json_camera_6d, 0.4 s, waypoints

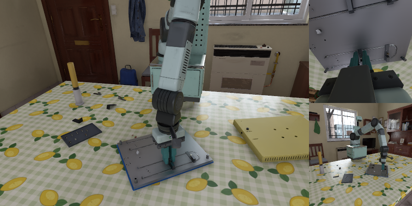R 49 189 697, 4 88 47, 93 -21 31, 15. Camera 1282, -4 -88 -46
{"arm": {"position": [0.049, 0.189, 0.697], "rotation": [-0.374, -0.418, 0.828, 0.926, -0.211, 0.312], "gripper": 0.015}}

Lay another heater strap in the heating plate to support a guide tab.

{"arm": {"position": [0.049, 0.188, 0.696], "rotation": [-0.374, -0.419, 0.828, 0.927, -0.210, 0.312], "gripper": 0.011}}
